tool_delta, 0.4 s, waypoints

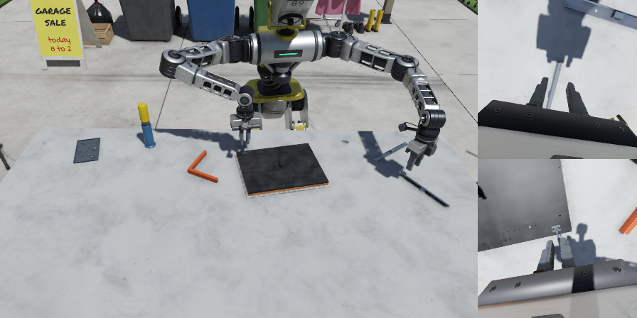R 27 907 1135, -1 100 -2, -98 -1 -19, 13. L 656 903 991, 0 100 -1, 83 0 56, 36. Base. Camera 978, 0 66 75, 100 0 0

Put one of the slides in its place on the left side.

R499500498500500500500 L500500501500500500500 B500500500
